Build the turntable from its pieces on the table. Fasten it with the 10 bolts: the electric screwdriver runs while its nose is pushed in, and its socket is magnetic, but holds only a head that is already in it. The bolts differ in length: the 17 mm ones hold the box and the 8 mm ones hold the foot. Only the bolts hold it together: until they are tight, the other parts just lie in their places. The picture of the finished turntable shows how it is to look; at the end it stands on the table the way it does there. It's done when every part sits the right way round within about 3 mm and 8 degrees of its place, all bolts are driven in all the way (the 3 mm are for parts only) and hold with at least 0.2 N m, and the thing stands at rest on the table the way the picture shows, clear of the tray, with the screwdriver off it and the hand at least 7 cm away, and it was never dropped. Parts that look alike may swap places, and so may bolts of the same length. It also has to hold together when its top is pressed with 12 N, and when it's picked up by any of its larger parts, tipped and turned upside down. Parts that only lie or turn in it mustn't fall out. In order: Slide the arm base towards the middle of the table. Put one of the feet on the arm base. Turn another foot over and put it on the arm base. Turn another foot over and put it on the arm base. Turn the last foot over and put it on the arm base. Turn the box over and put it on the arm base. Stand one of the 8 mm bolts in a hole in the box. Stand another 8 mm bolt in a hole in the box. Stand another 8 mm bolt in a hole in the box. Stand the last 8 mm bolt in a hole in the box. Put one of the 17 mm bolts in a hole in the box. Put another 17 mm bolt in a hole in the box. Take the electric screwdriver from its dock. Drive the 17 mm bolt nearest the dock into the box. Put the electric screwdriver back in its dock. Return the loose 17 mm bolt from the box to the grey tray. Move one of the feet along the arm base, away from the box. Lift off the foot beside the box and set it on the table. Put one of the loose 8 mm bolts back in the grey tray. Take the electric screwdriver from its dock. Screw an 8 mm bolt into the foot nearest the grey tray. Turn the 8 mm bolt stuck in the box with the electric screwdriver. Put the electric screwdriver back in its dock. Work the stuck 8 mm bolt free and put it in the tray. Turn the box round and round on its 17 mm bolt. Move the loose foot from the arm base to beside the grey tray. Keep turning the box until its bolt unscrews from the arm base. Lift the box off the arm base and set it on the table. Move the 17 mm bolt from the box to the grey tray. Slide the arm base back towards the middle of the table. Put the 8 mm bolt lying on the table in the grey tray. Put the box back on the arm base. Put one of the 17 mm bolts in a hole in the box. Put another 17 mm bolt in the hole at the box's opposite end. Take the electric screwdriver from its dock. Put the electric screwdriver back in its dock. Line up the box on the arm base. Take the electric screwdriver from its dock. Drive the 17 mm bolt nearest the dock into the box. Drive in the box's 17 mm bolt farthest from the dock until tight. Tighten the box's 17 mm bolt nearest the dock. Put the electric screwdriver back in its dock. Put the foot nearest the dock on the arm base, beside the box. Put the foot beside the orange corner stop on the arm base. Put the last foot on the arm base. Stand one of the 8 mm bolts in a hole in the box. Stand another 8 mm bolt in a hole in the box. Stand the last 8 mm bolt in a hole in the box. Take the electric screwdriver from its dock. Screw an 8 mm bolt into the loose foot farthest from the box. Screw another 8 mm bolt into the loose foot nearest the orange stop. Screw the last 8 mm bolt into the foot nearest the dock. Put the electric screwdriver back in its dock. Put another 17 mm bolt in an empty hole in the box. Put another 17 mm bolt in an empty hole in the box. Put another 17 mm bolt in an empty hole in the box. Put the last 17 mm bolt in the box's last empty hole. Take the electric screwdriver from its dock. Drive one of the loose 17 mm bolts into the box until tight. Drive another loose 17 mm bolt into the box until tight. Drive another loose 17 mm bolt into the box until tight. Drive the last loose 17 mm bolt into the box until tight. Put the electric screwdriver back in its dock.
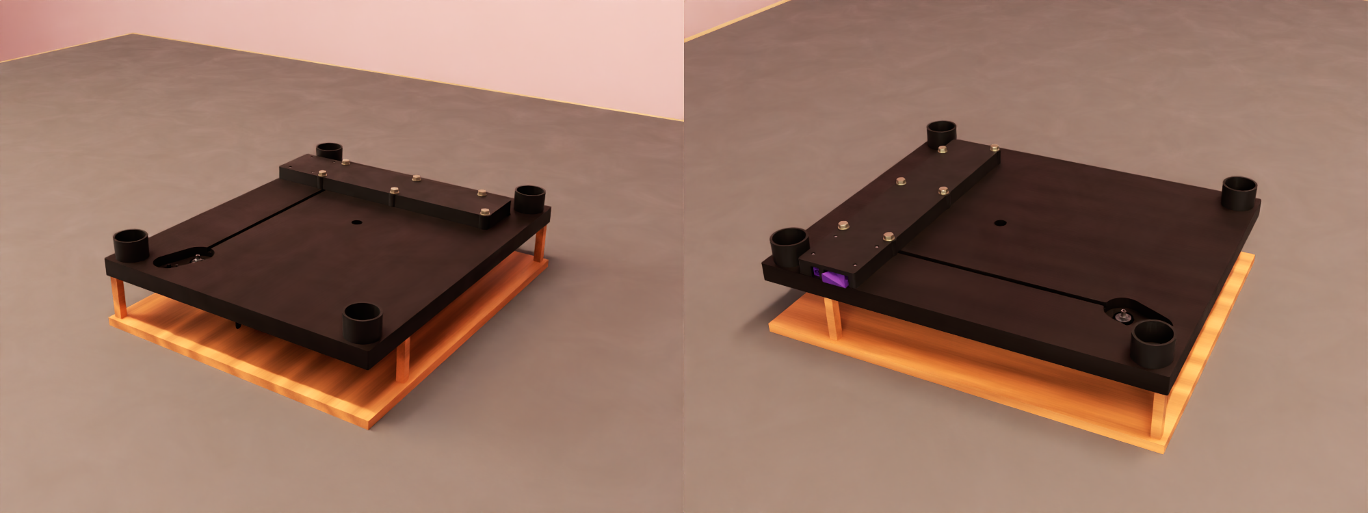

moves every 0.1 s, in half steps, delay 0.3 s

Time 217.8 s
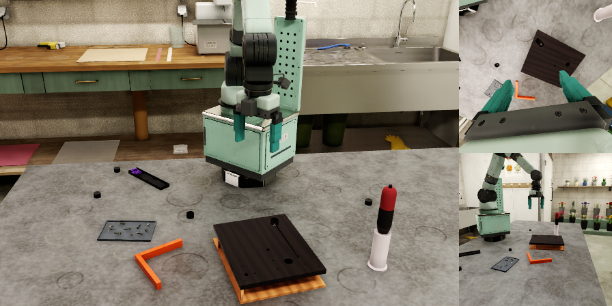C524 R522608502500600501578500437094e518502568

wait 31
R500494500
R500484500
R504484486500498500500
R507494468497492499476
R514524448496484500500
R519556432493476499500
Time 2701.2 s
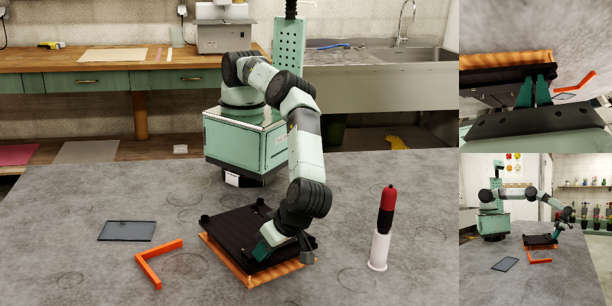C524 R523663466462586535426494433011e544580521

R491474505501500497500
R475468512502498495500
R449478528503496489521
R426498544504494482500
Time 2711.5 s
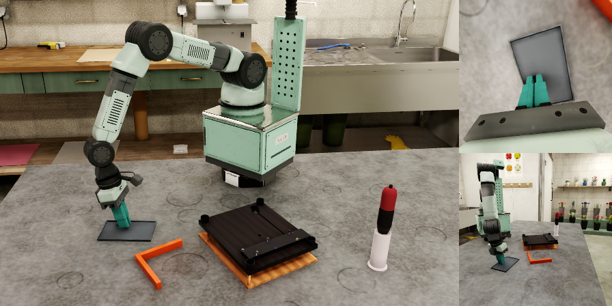C524 R430678519521598498489500401009e451553551

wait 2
R500498500
R500494500
R500488500
R500480500500498500500
R501478502498486505500
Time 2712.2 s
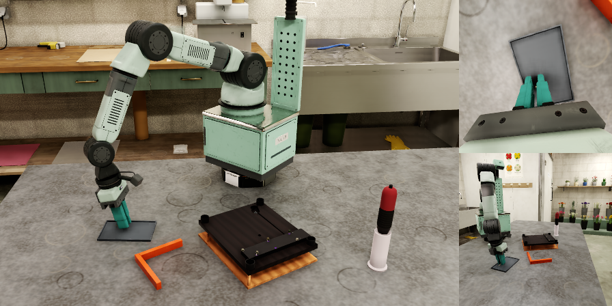C524 R430678519521598498489500401012e451552551

R500480504496468514520
R501488506495450519500
R499492507495436524500
R499498507499430526500
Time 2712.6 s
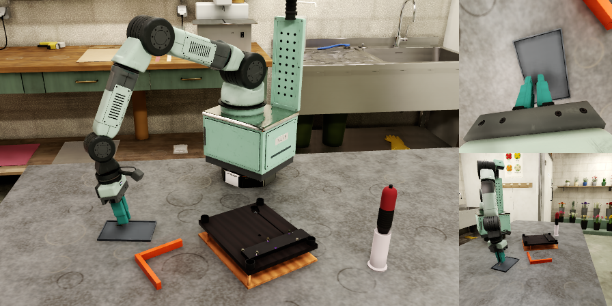C524 R430673520516599499505498400019e453548551

R497498506501430527500
R495498507506428527500
R493498508508430526500
R495498507512430525500
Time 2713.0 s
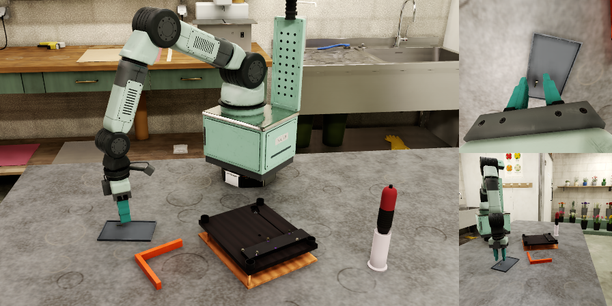C524 R430673521500600501547501412032e459543549

R494498506514432524500
R495496503518430524500
R493496504521432525500
R492496502524434523500
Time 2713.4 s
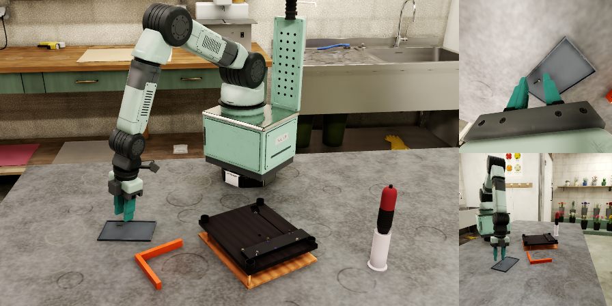C524 R429673523481598503582517446032e468541542

R492494502527434524500
R494492501530436525500
R495492498534436524500
R495494498538438522500
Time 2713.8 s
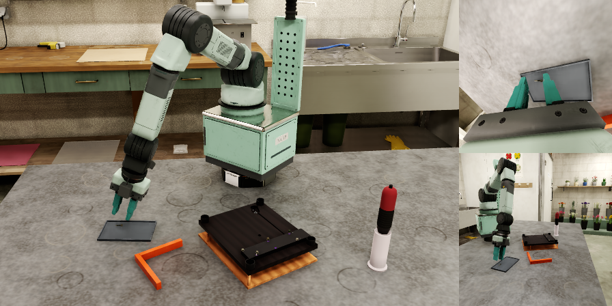C524 R427671523461592505592539501032e483544532

R495496496541440523500
R495498496541442523500
R497498495542444522500
R497498495547446522500
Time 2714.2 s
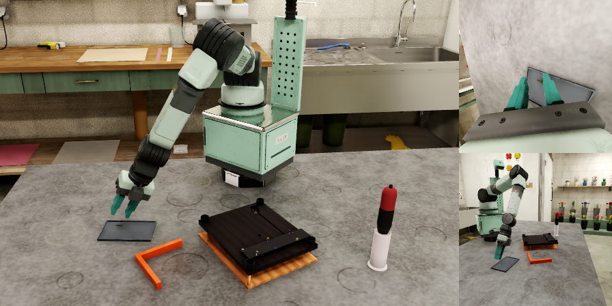C524 R426670523446584507577546545032e504554522

R498498492551448522500
R498500492554448522500
R499500494553452521500
R501506493549460518500
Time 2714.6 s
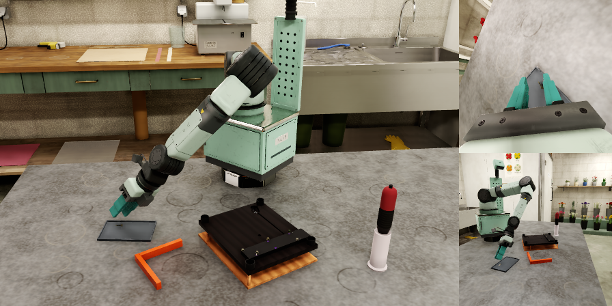C524 R425670522431572509544533583032e523570518

R501512493541468516500
R500510496526480510500
R500504500
hold
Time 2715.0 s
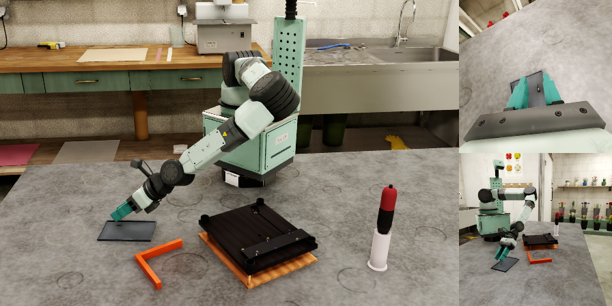C524 R425671520420559509515504599032e535585518

hold
hold
hold
hold
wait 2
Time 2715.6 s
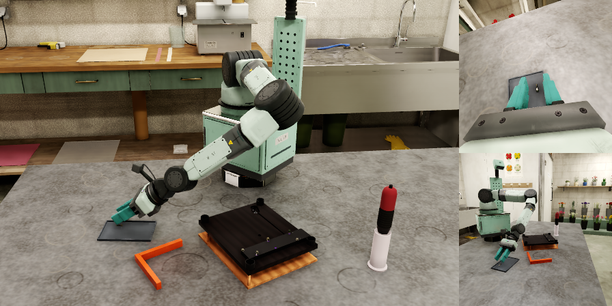C524 R425671520418557509511500599032e537587519

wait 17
R502504499500500500482
R503514498500498500500
R505522497500496500500
R503522498
R500518500
R500512500
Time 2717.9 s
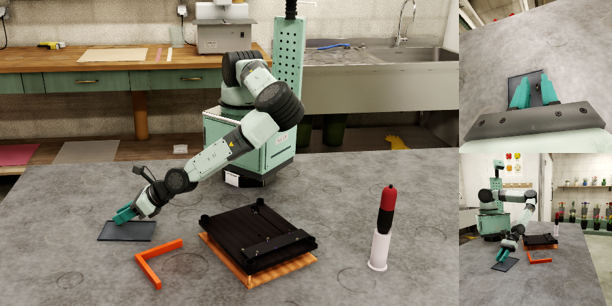C524 R425674520418557508509500600014e538590519

R500506500
R500502500
R500502500500500500486
hold
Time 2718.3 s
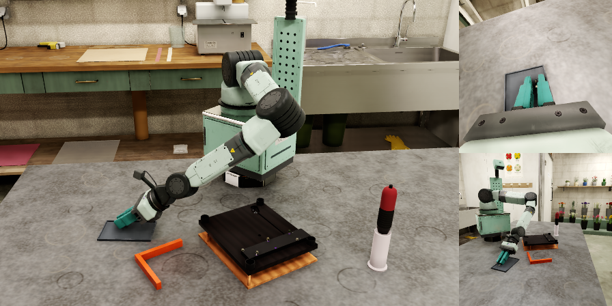C524 R425676520418557508509500600014e538593519

hold
hold
hold
hold
hold
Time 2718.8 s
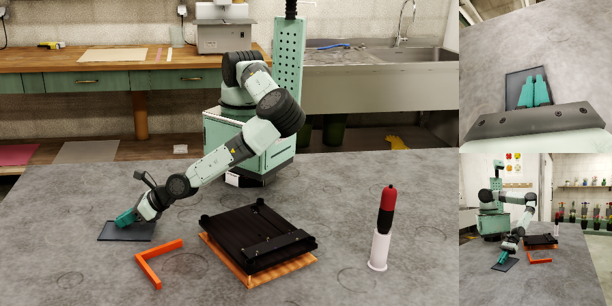C524 R425676520418557508509500600006e538593519

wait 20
R501500502
R501492502
R502482499499500498500
R514468492489506497500
R533460486479514496500
R561464477461526492500
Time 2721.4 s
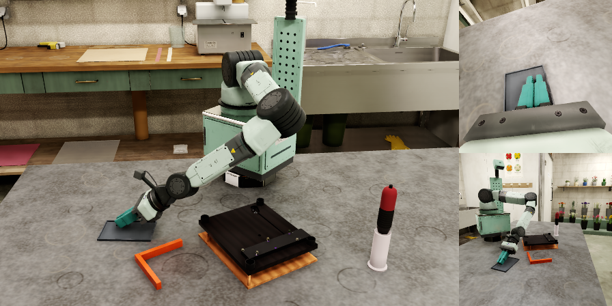C524 R426675520418557508509500600006e538592519

R578474472447536488500
R584484469443542484500
R581486468442546482500
R571490471445550483500
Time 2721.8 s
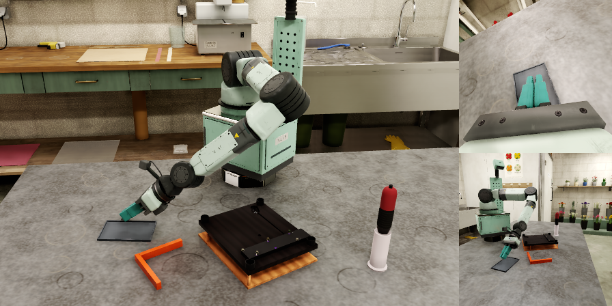C524 R437668516422563505526524594006e542576521

R569490472446552482500
R566490474449554483500
R564490475452556484500
R562492472453560483500
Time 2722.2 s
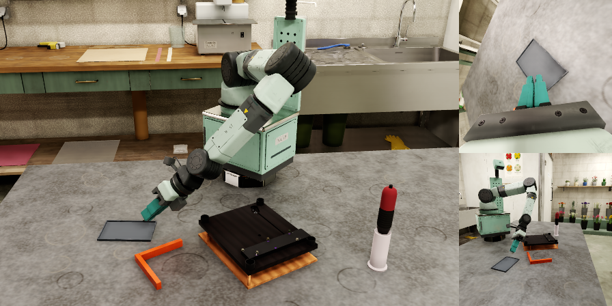C524 R451666510431572503555550567006e542560524

R562492472456562483500
R560492476461562483500
R562492476463564484500
R560490476467566486500
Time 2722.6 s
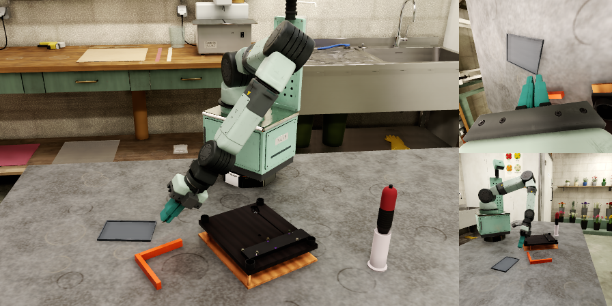C524 R464664505441581503580557519006e541549527

R561490475468568488500
R562490472469570490500
R560492473475570491500
R562492472477570492500
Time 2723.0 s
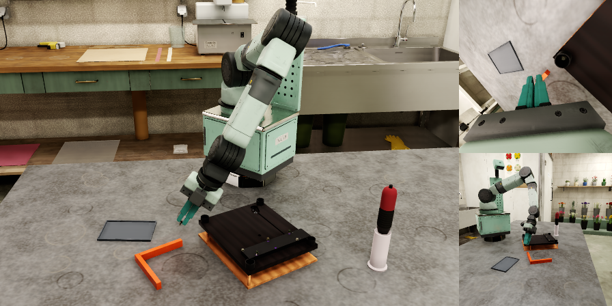C524 R479662499453588506579546460006e541544530

R562492472479572496500
R564492471481574499500
R566492470482576501500
R567492469484576504500
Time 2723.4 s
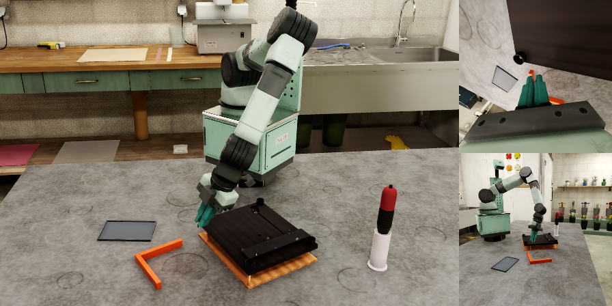C524 R491660493462592513550532419006e546546531

R567492469487574505500
R569490468489574509500
R571490467491574512500
R579490465493574516500
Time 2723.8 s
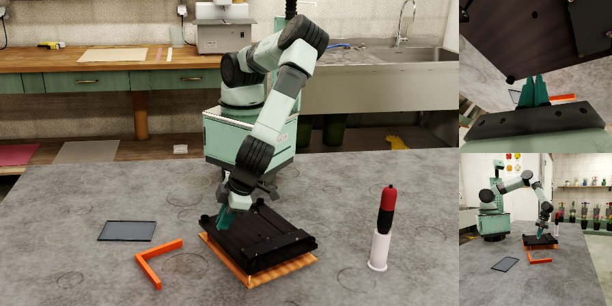C524 R506658487468592521499522403006e554553531

R581490464494572517500
R584490462495566519500
R579494465495558519500
R562508472497542515500
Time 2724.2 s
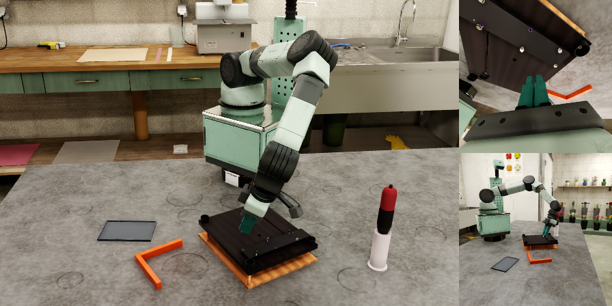C524 R519656480472591531454515413006e559563530

R538520481499524510500
R518518492500512504500
hold
hold
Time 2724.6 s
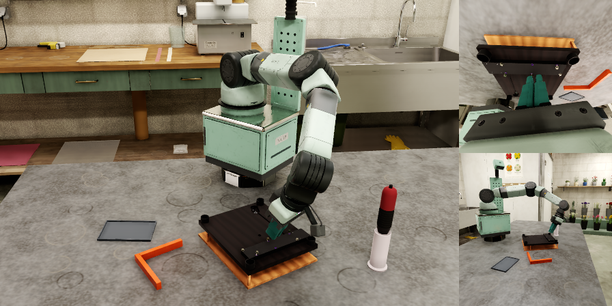C524 R534656474473588538425505435006e558575527

hold
hold
hold
hold
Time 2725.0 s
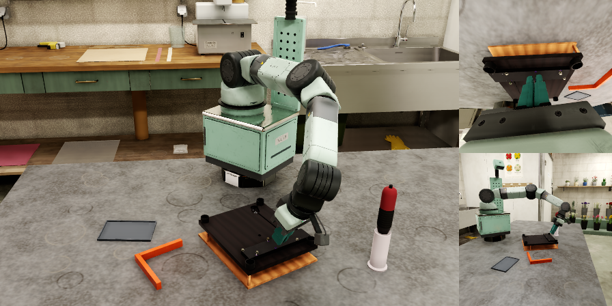C524 R535657473473588539423504437006e557576527

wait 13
R500504500498500501500
R501514497496500500500
R501520497496500500500
R499518498
R500514500
R500510500
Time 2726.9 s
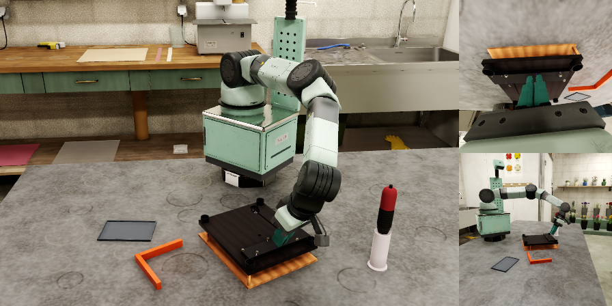C524 R535660473473589537422503437006e558577527

hold
hold
hold
hold
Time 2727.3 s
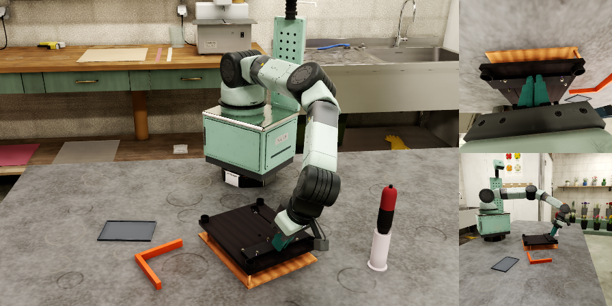C524 R535662473473589537422503437006e558578527

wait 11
R499502498
R499504498
R500506500
hold
R500504500
hold
hold
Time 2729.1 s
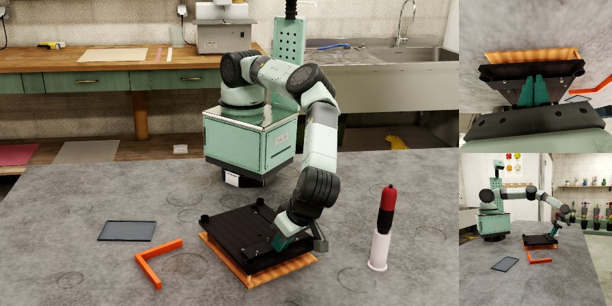C524 R535662473473589537422503437006e557579526

hold
hold
hold
hold
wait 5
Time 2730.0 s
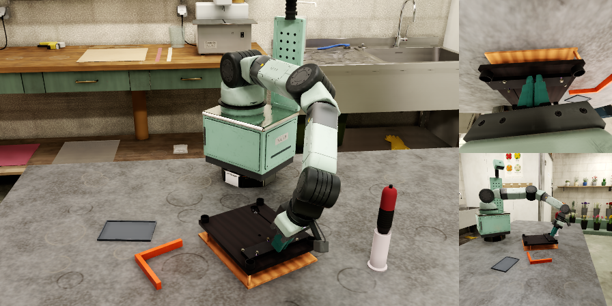C524 R535662473473589537422503437006e557579526

hold
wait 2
R500502500
R500498500
R501498502
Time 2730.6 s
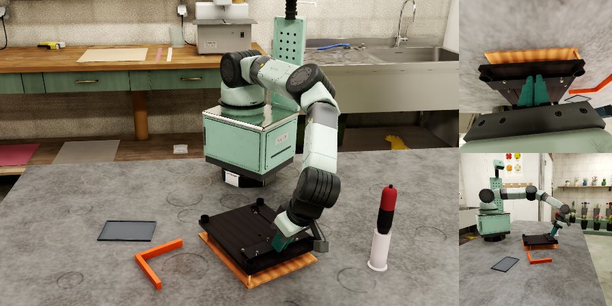C524 R535662473473589537422503437006e557579526

R501498502502502499500
R501500502
R500504500
hold
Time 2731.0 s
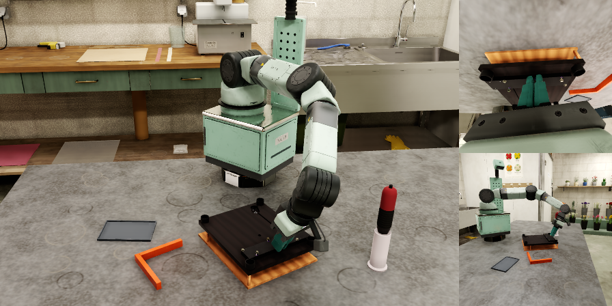C524 R535662473474589538422503438006e557578526

R500504500
R500502500
hold
hold
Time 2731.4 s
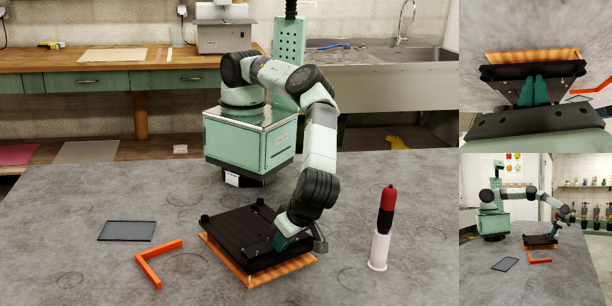C524 R535663473474589538422504438006e557579526

hold
hold
hold
hold
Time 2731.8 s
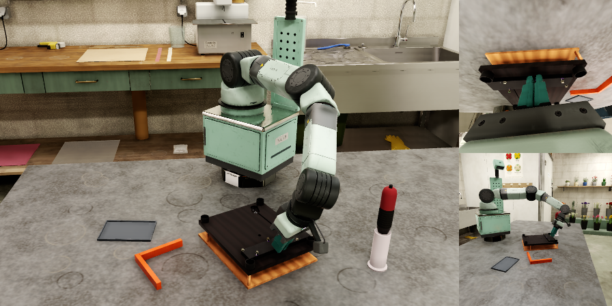C524 R535663473474589538422504438006e557579526

hold
hold
hold
hold
hold
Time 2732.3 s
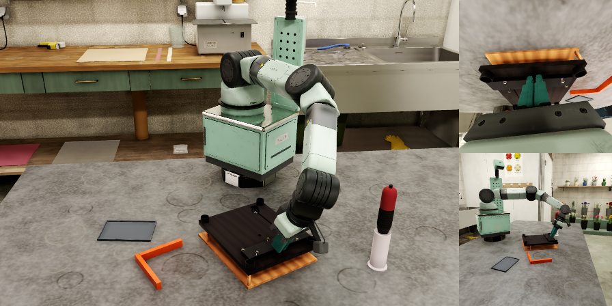C524 R535663473474589538422504438006e557579526

hold
hold
hold
hold
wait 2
